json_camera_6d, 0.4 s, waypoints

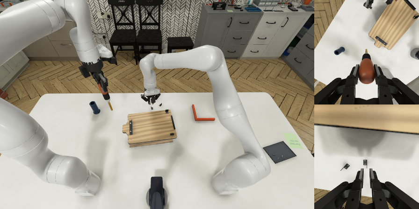R -42 -21 976, 0 64 77, -97 17 -14, 14. L -253 -87 653, 1 64 77, 68 56 -48, 34. Camera 1581, 0 -63 -77
{"right": {"position": [-0.042, -0.021, 0.976], "rotation": [0.223, 0.750, -0.623, -0.975, 0.174, -0.139], "gripper": 0.014}, "left": {"position": [-0.253, -0.087, 0.653], "rotation": [0.737, -0.520, 0.432, 0.676, 0.561, -0.478], "gripper": 0.034}}

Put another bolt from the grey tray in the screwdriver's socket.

{"right": {"position": [-0.042, -0.018, 0.979], "rotation": [0.222, 0.753, -0.619, -0.975, 0.173, -0.140], "gripper": 0.014}, "left": {"position": [-0.351, -0.098, 0.662], "rotation": [0.736, -0.518, 0.435, 0.677, 0.563, -0.474], "gripper": 0.000}}
